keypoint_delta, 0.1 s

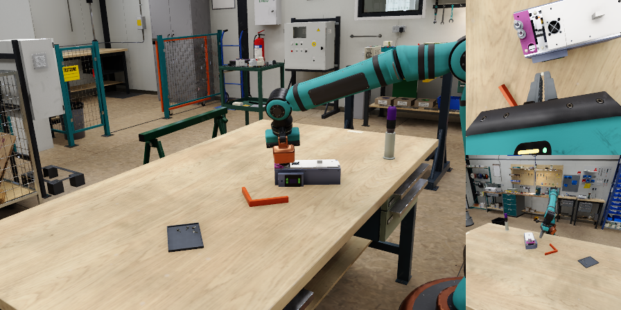R 155 490 1463, 8 95 30, 100 -5 -8, 6. Base. Camera 1361, -1 30 95, 100 5 0

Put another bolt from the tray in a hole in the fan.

R545506524498488529487491530 B500500500
